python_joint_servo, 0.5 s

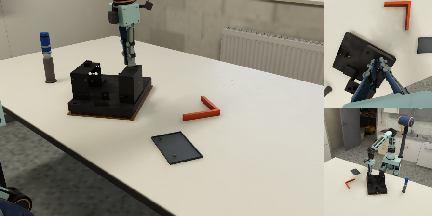R joints -12 29 -31 98 18 54 -12, 535 -105 176, 6 -2 -100, -23 -97 1, 14. Torso joints 302. Base. Camera -203 -953 514, 66 62 -42, 69 -73 0
arm.servo_j([-0.214, 0.513, -0.547, 1.715, 0.319, 0.939, -0.215])
arm.gripper.move(0.014)
torso.move(0.302)
base.move(0.000, 0.000, 0.000)

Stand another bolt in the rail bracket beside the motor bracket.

arm.servo_j([-0.509, 0.534, -0.807, 1.811, 0.324, 0.800, 0.515])
arm.gripper.move(0.009)
